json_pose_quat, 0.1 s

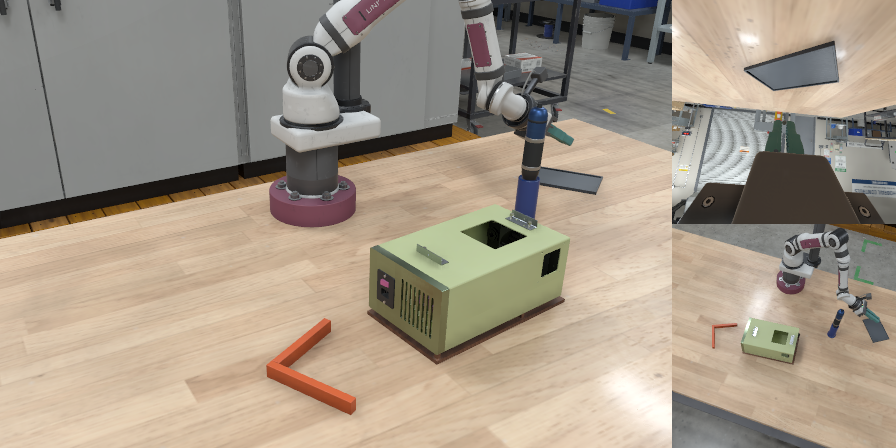R 153 511 104, -3 86 -50, -100 -4 -1, 6. Camera 1120 -579 583, -78 44 -44, 49 87 0
{"arm": {"position": [0.153, 0.511, 0.104], "rotation": [0.347, -0.627, 0.600, 0.357], "gripper": 0.006}}

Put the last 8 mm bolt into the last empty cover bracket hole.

{"arm": {"position": [0.169, 0.481, 0.145], "rotation": [0.326, -0.645, 0.603, 0.337], "gripper": 0.000}}
